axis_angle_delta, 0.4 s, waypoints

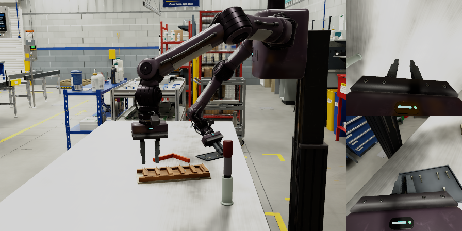R 252 -280 779, -54 61 -58, 79 60 -11, 11. L 521 483 976, 0 0 -100, 97 26 0, 31. Base. Camera 348 1609 1336, 8 -98 -19, -100 -8 -1

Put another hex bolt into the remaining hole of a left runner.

right position: -0.1 0.0 -0.1; rotation: 0.26 -0.95 0.18 0.1; gripper: 0.0
left position: -0.1 0.0 0.0; rotation: 0.20 -0.98 -0.04 0.2
base: 0.0 -0.1 0.0
